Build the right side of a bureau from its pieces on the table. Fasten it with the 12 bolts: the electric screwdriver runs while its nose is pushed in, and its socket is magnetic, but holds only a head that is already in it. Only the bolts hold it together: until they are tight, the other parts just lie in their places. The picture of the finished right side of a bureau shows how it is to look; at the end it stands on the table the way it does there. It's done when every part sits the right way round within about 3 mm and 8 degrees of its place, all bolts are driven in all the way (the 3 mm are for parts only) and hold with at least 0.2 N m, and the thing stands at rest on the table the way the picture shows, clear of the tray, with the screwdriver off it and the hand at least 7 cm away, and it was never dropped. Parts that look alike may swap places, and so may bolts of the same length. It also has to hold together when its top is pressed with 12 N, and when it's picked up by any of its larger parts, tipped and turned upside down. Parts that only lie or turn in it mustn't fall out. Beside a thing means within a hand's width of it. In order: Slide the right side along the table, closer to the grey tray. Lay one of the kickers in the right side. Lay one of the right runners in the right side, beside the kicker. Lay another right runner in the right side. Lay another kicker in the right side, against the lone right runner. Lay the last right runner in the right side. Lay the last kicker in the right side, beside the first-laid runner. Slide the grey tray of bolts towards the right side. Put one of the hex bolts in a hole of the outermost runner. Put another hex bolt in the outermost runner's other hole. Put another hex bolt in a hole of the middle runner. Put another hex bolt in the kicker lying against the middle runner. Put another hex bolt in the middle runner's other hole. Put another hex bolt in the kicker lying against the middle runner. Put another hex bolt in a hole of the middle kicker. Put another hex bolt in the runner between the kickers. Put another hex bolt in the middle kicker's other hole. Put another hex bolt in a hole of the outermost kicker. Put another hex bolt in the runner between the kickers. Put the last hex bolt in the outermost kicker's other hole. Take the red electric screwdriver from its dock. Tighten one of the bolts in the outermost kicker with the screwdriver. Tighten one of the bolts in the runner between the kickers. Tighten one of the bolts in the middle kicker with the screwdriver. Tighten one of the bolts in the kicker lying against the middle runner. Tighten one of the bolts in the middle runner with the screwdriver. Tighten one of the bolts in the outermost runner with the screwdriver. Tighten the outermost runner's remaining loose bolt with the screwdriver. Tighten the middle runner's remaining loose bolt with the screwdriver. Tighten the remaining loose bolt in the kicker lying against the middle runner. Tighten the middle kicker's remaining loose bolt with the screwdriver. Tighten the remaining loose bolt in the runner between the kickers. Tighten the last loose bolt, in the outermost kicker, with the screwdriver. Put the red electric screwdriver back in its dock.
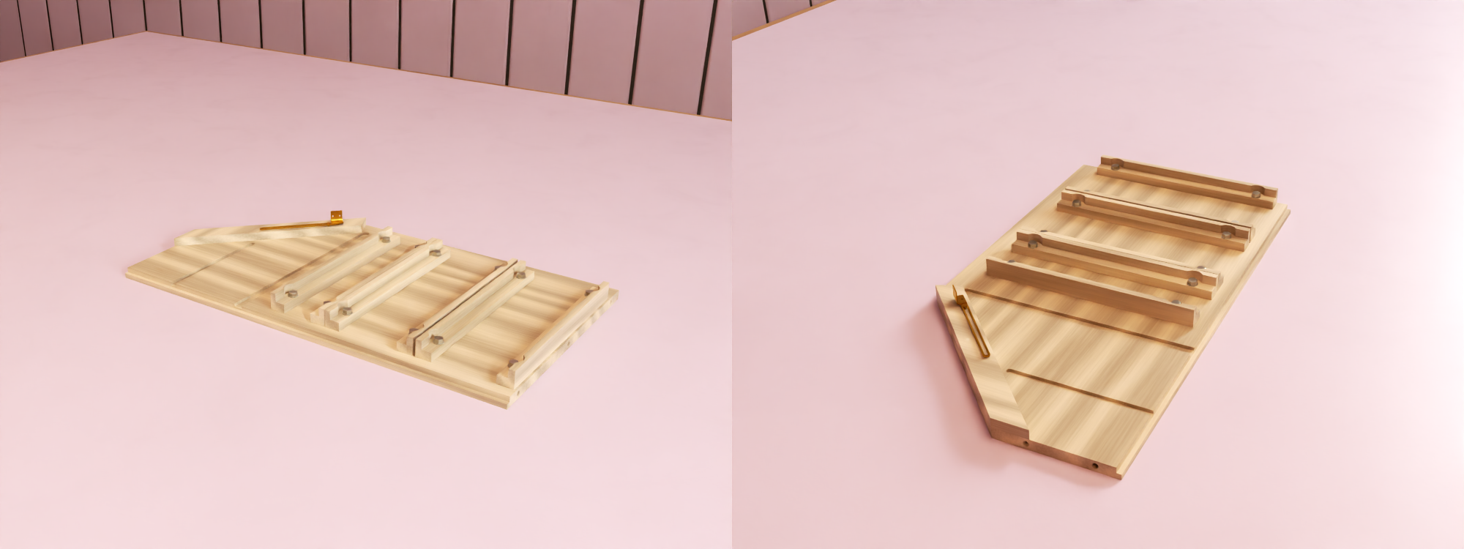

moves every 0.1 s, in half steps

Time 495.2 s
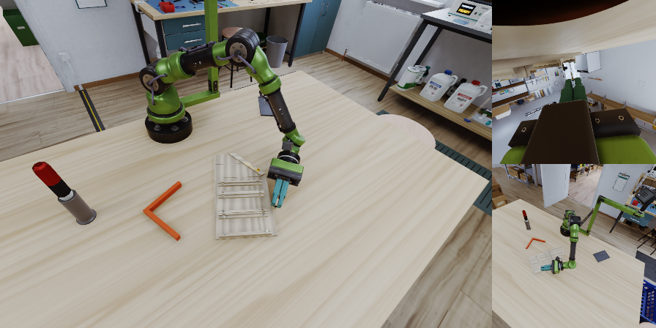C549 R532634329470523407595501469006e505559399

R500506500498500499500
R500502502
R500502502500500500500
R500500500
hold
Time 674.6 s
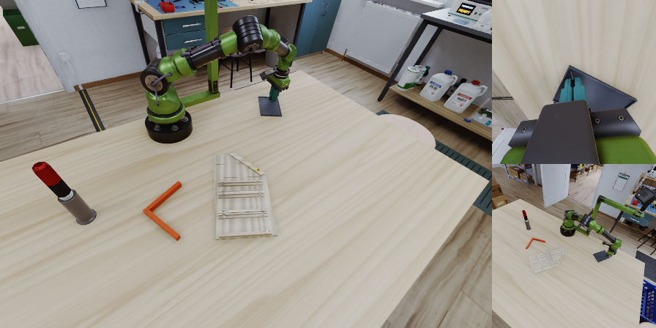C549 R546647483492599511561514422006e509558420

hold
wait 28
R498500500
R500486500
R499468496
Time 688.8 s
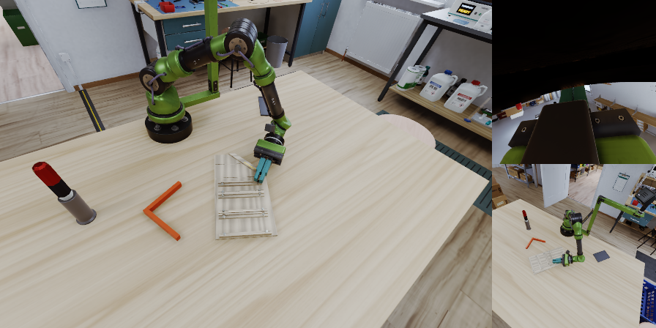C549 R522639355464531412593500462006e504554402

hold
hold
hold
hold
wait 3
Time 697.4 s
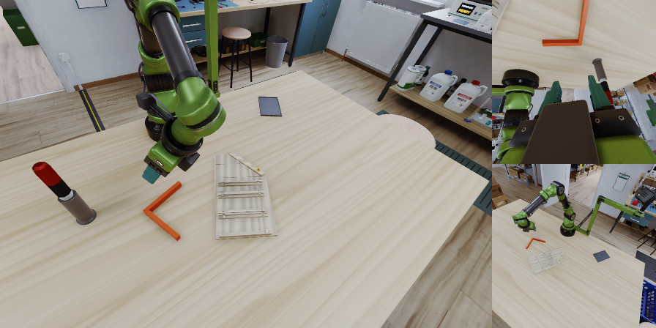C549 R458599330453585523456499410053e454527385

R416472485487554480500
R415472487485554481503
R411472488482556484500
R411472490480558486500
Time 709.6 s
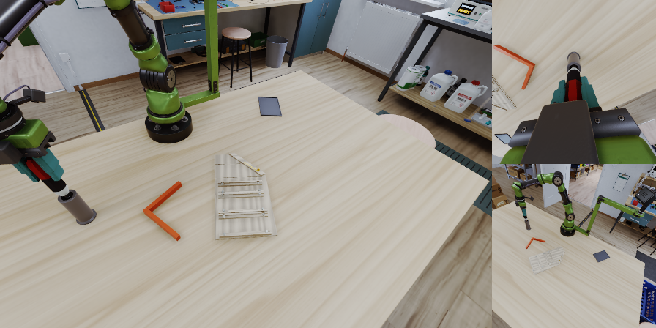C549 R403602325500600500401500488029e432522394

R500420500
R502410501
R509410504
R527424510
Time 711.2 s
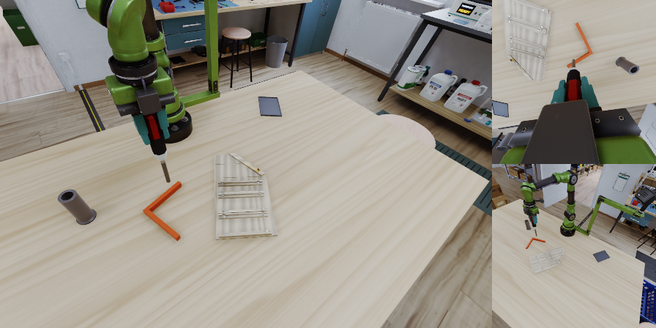C549 R463584339500600500417500444029e442517413

R590526534500472498500
R589532536500472498500
R589534536500474500500
R585536535500474500500
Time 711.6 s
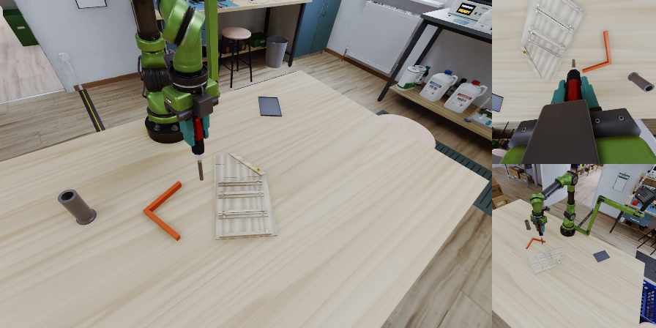C549 R482591346500600499431499428029e444517412

R574540536502474500500
R561542533502478500500
R538536522500488500500
R514526509500496498500
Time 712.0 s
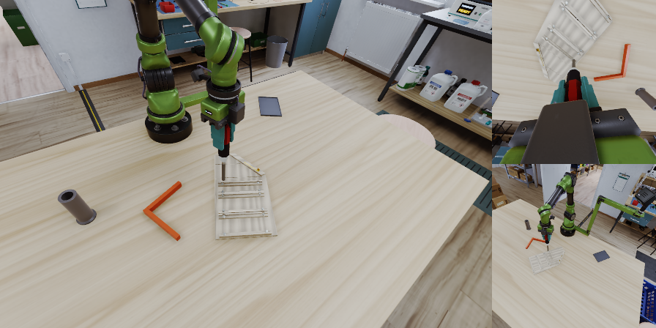C549 R495599353500600500442500418029e448517409

R502512501
hold
R500498500
hold
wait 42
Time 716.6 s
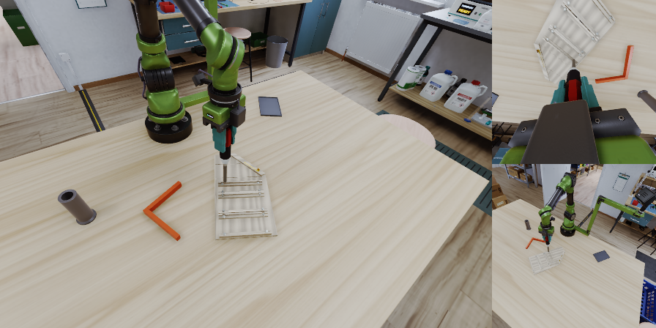C549 R496601353501600500443500418029e448518409

R496504501
R491512504500498502500
R491514504
R492512502
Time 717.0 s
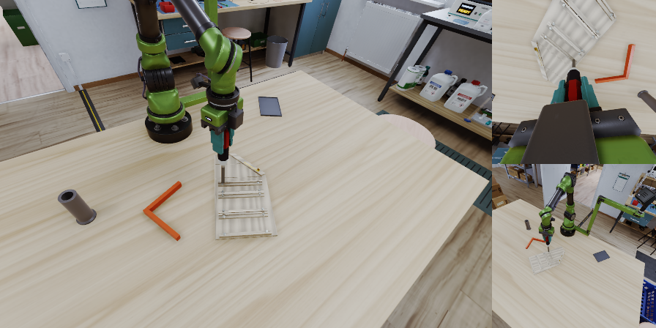C549 R495603354500600500443500418029e448517409

R496510501
R498506500
R500504500
R500504500
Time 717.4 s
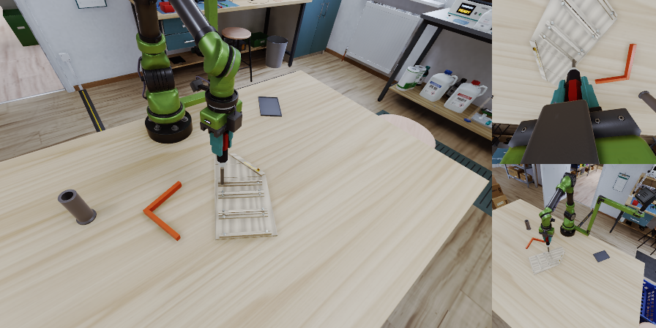C549 R494605354500600500443500418029e448518408

R500504502
R500502502
R500502502
R500504502
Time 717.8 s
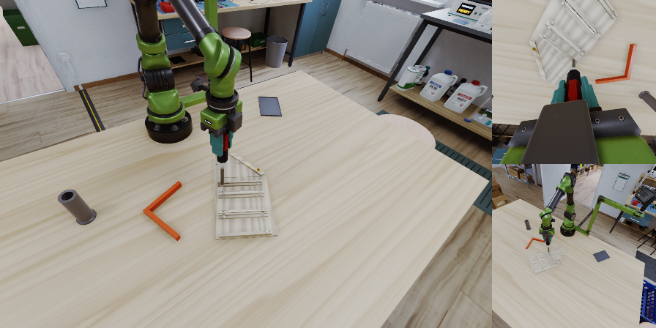C549 R494606354500600500443500418029e448518408

hold
R499506502
hold
hold
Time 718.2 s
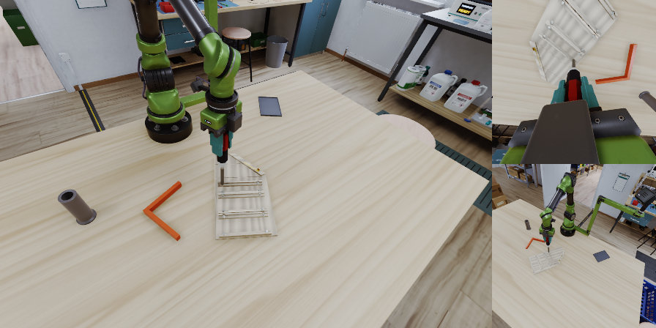C549 R494606354500600499443499418029e448518409

hold
R500506502
hold
hold
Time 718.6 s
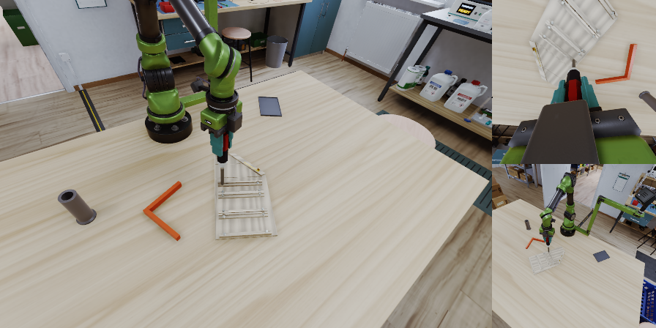C549 R494606354500600499443499418029e448518409

R500506500
R498508500
hold
R500506500
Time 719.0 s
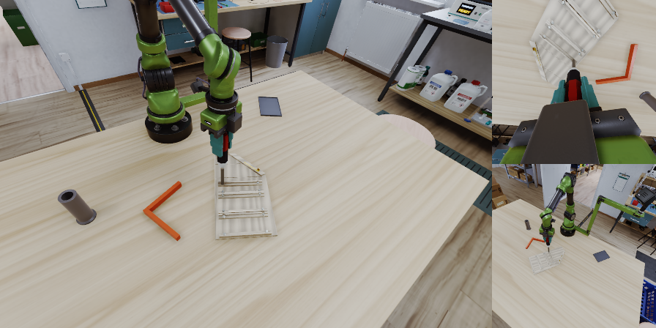C549 R494606354500600500443500418029e448518408

hold
hold
R498506500
hold
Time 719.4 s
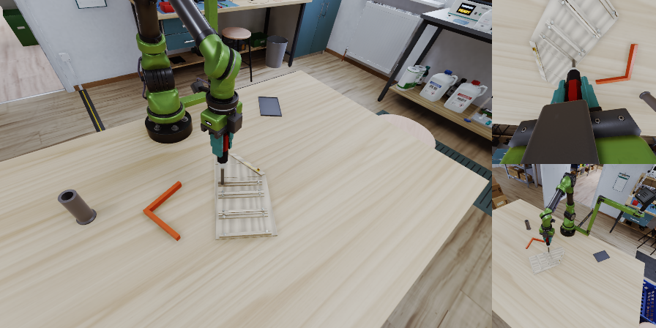C549 R494607354500600500443500418029e448518408

hold
hold
hold
hold
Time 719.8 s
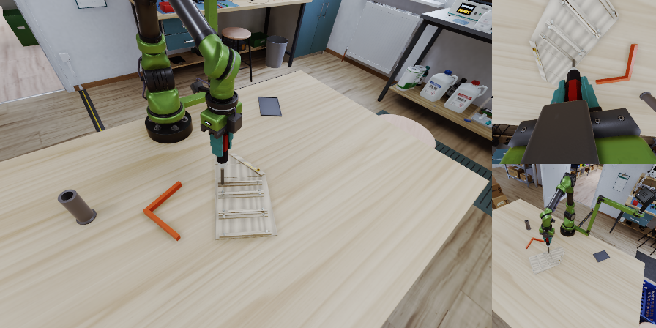C549 R494607354500600500443500418029e448518408

hold
R500508500
hold
R500508500
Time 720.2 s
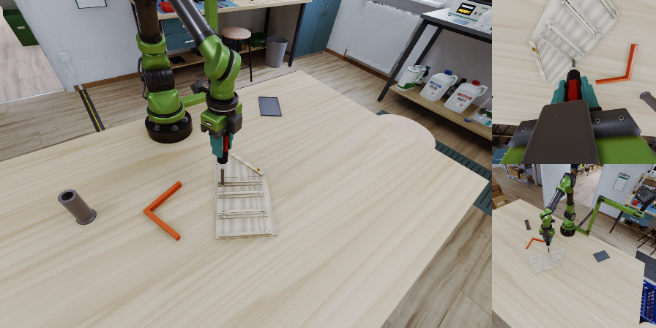C549 R494607354500600500443500418029e448518408

R500510500
hold
hold
R498508500
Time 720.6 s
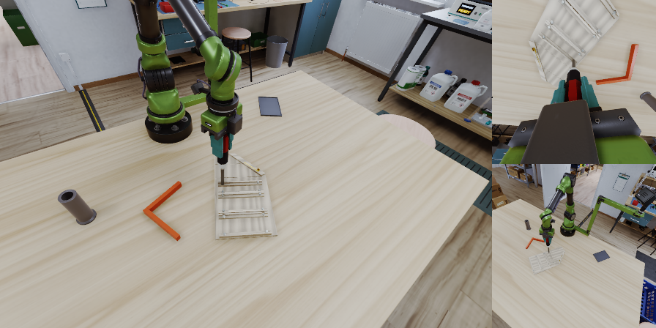C549 R494607354500600500443500418029e448518408

hold
hold
hold
hold
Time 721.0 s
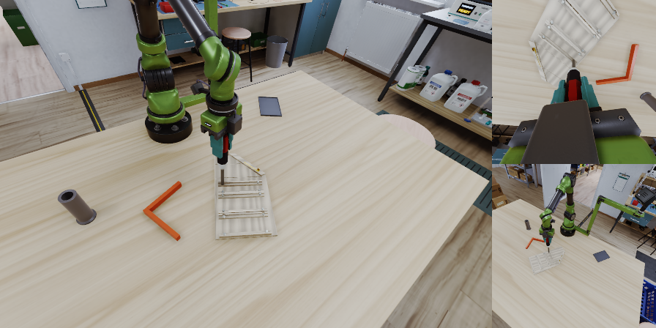C549 R494607354500600500443500418029e448518408

R500508500
hold
R498508500
R498508500
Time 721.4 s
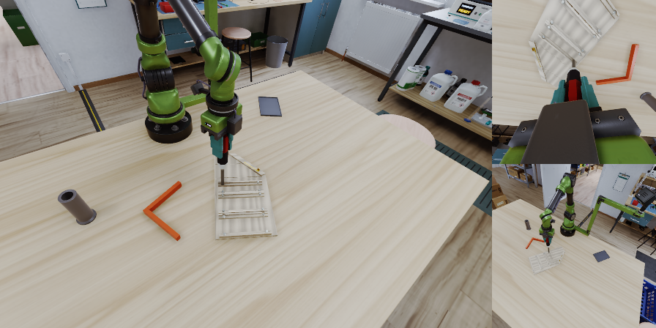C549 R494608354500600500443500418029e448518408

hold
R500508500
hold
hold
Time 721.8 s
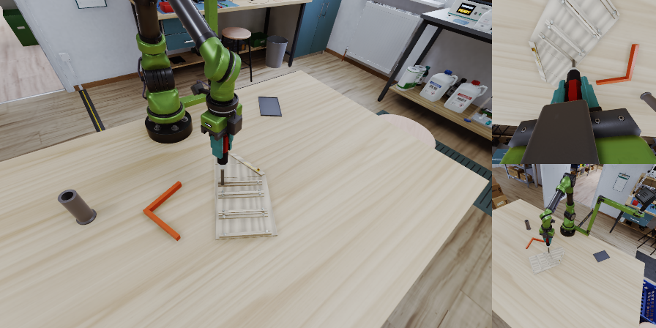C549 R494608354500600500443500418029e448518408

R498508500
hold
hold
R500508500
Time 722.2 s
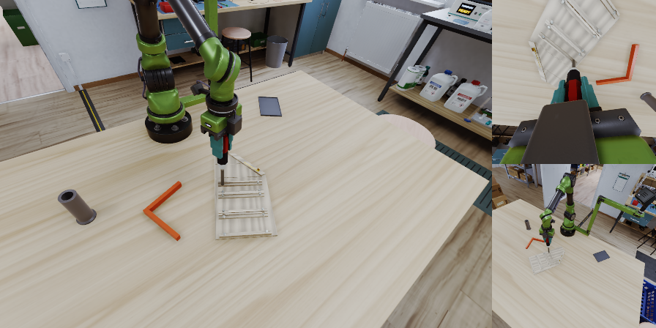C549 R494608354500600500443500418029e448518408

hold
hold
R498508500
hold
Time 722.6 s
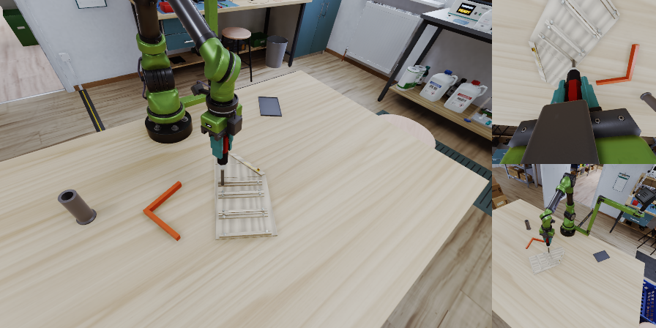C549 R494608354500600500443500418029e448518407

hold
R500508500
hold
hold
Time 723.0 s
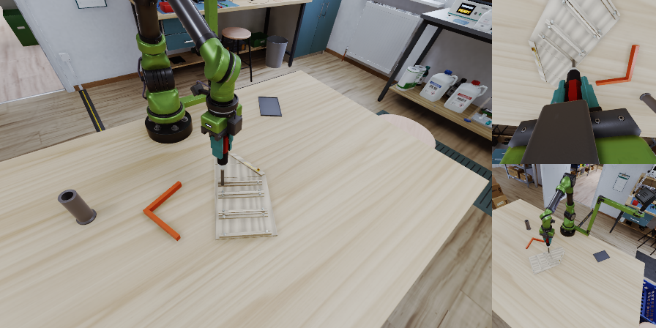C549 R494608354500600500444500417029e448518407

hold
R498510500
hold
hold
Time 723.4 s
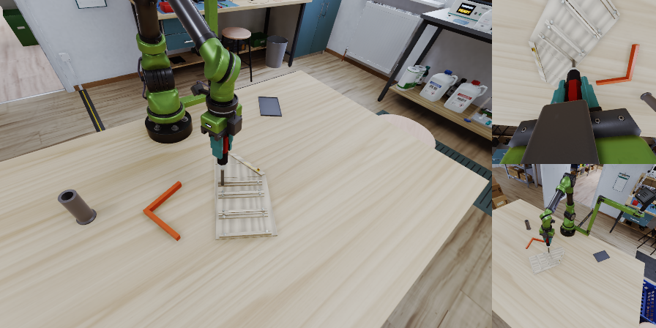C549 R494608354500600500443500418029e448518407

hold
hold
hold
hold
hold
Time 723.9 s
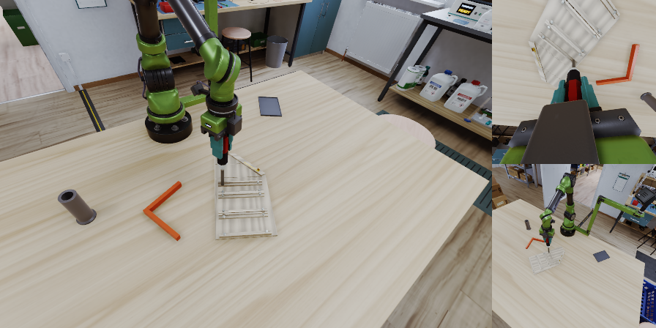C549 R494608354500600500443500418029e448518407

hold
hold
hold
hold
hold
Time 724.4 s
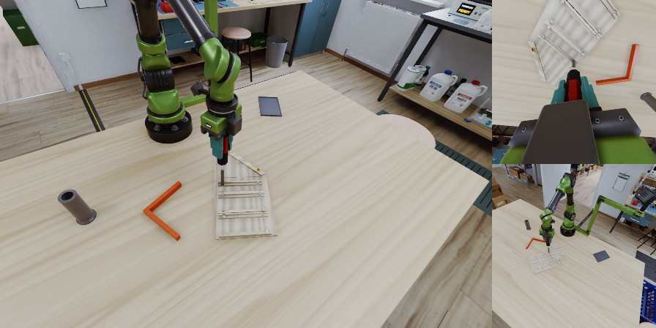C549 R494608354500600500443500418029e448518407

R498502500
R498494499
R492496492506502499500
R486502483511502493500
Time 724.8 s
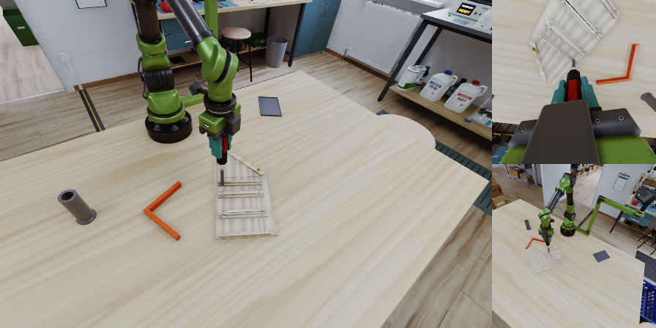C549 R493607353502600503443504418029e448518407

R482502477514500490500
R482504476514500490500
R482506476514500490500
R481506474516500490500
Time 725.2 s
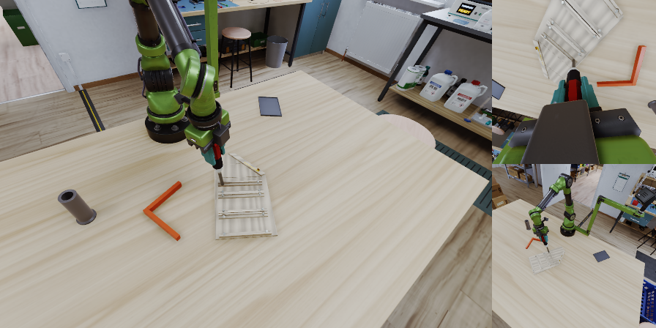C549 R490608348511598516444520419029e448519401

R481508474516500490500
R482510476516500490500
R484510477514500490500
R485510481512500491500
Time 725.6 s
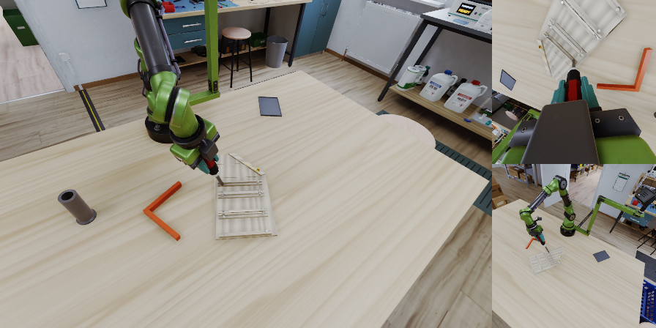C549 R486609343520593530447536423029e447522392

R488508484511500493500
R493504487509500496500
R496492491
R499480496497500503500
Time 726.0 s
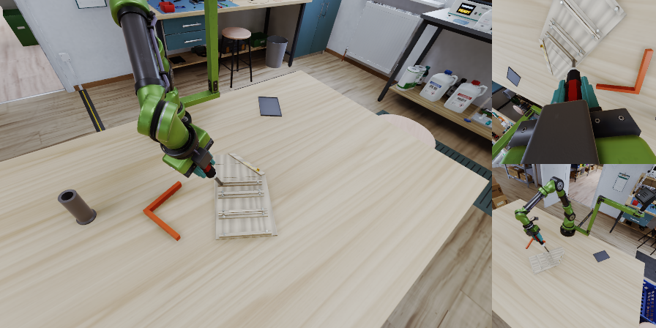C549 R485609341523591535448541425029e446525387

R509472504489500507500
R518470508482500510500
R527472510477500516500
R530478513476500518500
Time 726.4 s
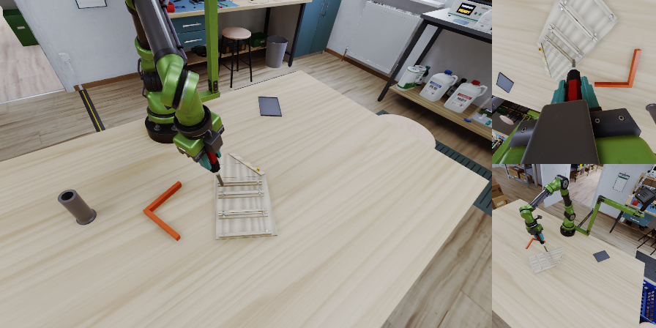C549 R489603343514597521445525420029e447521394

R530484515474500519500
R528488516474500519500
R526492514479500515500
R521496509484500510500
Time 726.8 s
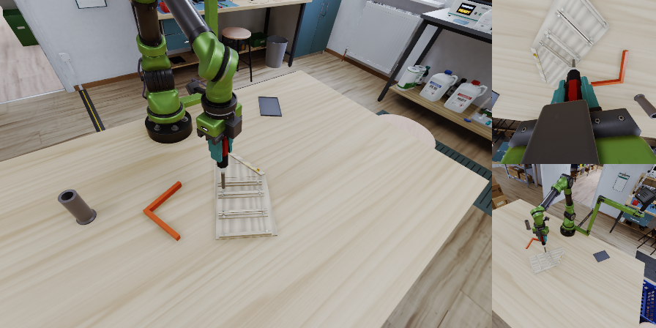C549 R494602346502600505443505418029e449519402

R512498505491500504500
R505498503496500501500
hold
hold
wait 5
